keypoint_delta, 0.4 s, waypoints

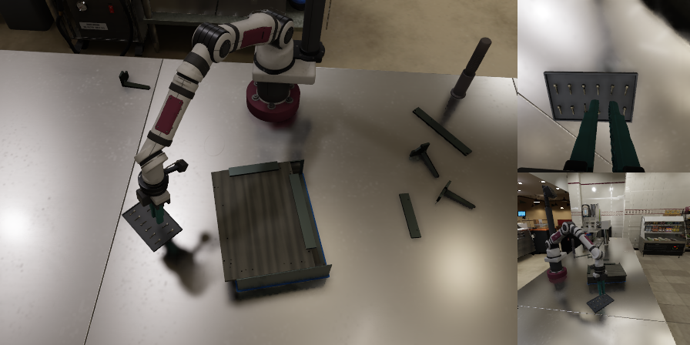R -266 1054 541, -12 99 -7, 62 2 -79, 13. Camera 1108, 0 84 54, 100 0 0

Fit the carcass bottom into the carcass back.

R529514511490497490488496489
